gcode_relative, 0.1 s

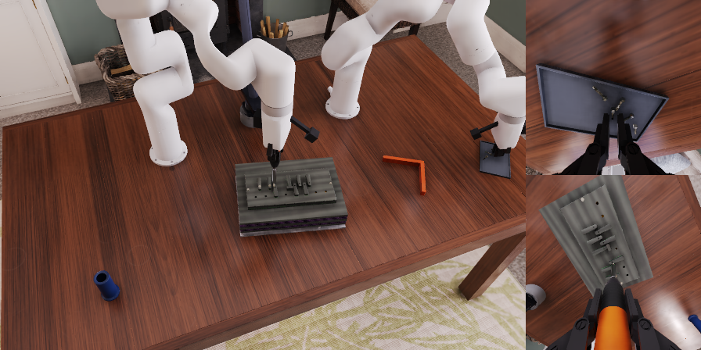R 390 -76 1014, 1 1 -100, 79 -61 0, 30. L 457 708 795, 6 14 -99, -92 39 0, 10. Camera 1114 -387 1861, -60 23 -77, 35 94 1

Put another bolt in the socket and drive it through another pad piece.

T1 G91 G1 X0.0 Y0.0 Z0.0 A0.0 B0.0 C0.0 S0.0
T2 G91 G1 X0.4 Y-0.5 Z-1.1
